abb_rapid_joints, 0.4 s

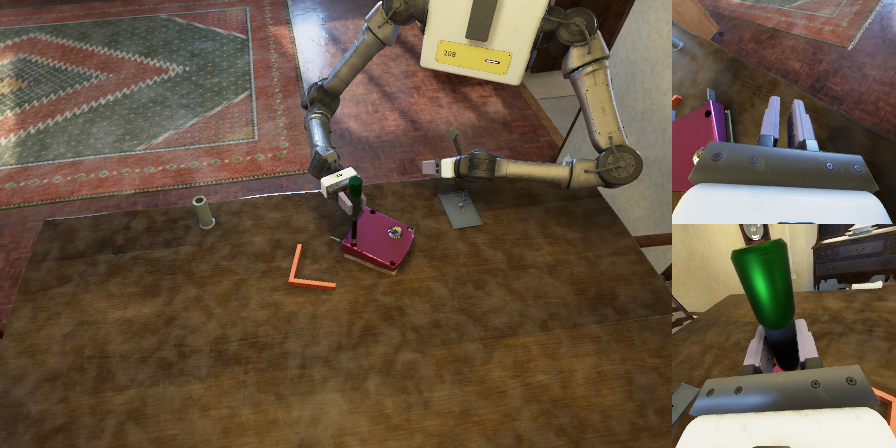R joints 27 35 -32 94 -70 24 -65, 614 -163 233, 64 77 -1, 77 -64 -1, 29. L joints 53 36 -95 118 -93 25 -72, 304 -36 130, -19 -86 -47, -79 42 -44, 14. Torso joints 616. Base. Camera 1345 86 1095, -59 -24 -77, -37 93 -1
T_ROB_R: MoveAbsJ [27.2,34.8,-32.3,93.7,-69.7,23.6,-64.9], vmax, fine, tool0;
T_ROB_R: g_MoveTo 29.0;
T_ROB_L: MoveAbsJ [52.7,36.1,-94.9,118.0,-93.3,24.6,-71.5], vmax, fine, tool0;
T_ROB_L: g_MoveTo 13.7;
Set_torso [615.8];
Set_base [0.0,0.0,0.0];

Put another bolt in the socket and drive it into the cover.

T_ROB_R: MoveAbsJ [27.2,34.7,-32.1,93.6,-69.5,23.7,-65.1], vmax, fine, tool0;
T_ROB_R: g_MoveTo 17.7;
T_ROB_L: MoveAbsJ [59.9,34.3,-102.7,120.1,-108.4,42.6,-64.2], vmax, fine, tool0;
